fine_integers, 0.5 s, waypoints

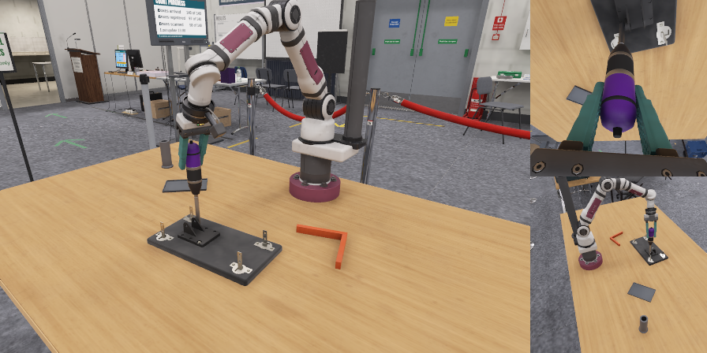R 413 -120 956, -10 -39 -91, 97 -25 0, 36. Camera 907 503 1232, -73 -57 -38, -62 79 0
41302,-12041,95610,22541,17428,-4758,3579

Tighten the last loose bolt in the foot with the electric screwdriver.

41300,-12158,95208,22466,17334,-4707,2607
